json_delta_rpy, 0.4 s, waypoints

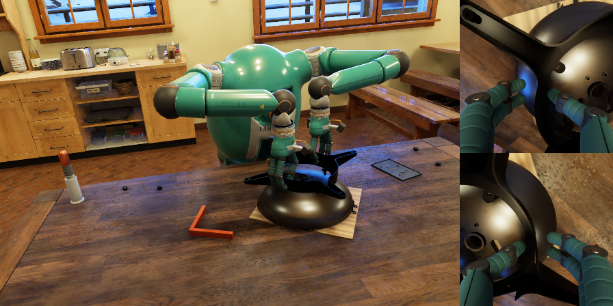R 473 -163 131, 3 1 -100, 42 -91 0, 29, tips 0 -24 145, 12 22 146, -12 22 146. L 389 24 125, 3 1 -100, 42 -91 0, 30, tips 0 24 145, 12 -23 147, -12 -23 147. Base. Camera 1197 -618 614, -85 34 -41, 40 91 -8

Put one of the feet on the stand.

{"right": {"position": {"x": 0.0, "y": 0.0, "z": 1.6}, "grip": 0.27, "thumb": {"thumb_x": 0.0, "thumb_y": -2.0, "thumb_z": 0.0}, "index": {"index_x": 0.0, "index_y": 1.9, "index_z": 0.0}, "middle": {"middle_x": 0.0, "middle_y": 1.9, "middle_z": 0.0}}, "left": {"position": {"x": 0.0, "y": 0.0, "z": 5.9}, "grip": 0.26, "thumb": {"thumb_x": 0.0, "thumb_y": 1.7, "thumb_z": 0.0}, "index": {"index_x": 0.0, "index_y": -2.2, "index_z": -0.2}, "middle": {"middle_x": 0.0, "middle_y": -2.3, "middle_z": -0.2}}, "base": {"forward": -0.1, "left": 0.2, "turn_left": 0.0}}
